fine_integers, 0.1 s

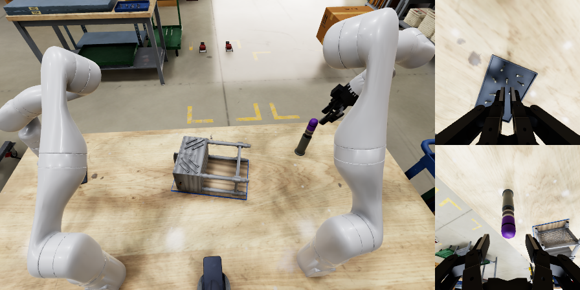R 507 -462 246, 18 32 -93, -87 50 0, 62. L 449 577 54, 0 -1 -100, -64 77 0, 9. Camera -84 -5 821, 63 -4 -77, -7 -100 0
50710,-46156,24562,-14013,24235,2712,6186,44923,57706,5411,10689,-29523,90,884

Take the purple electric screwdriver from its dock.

50722,-45959,24262,-14014,24235,2712,6186,45020,57597,5011,10689,-29523,90,942
